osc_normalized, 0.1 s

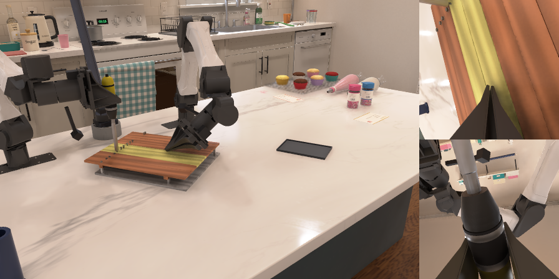R 255 -55 954, 17 98 2, -98 17 1, 32. L 353 45 814, -20 -76 -62, 16 60 -79, 2. Camera 1176 -420 1209, -75 55 -37, 60 80 -3

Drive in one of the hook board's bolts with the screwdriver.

[0.001, 0.002, 0.000, 0.000, 0.000, 0.000, 0.43, 0.000, 0.000, 0.000, 0.000, 0.000, 0.000, 0.96]
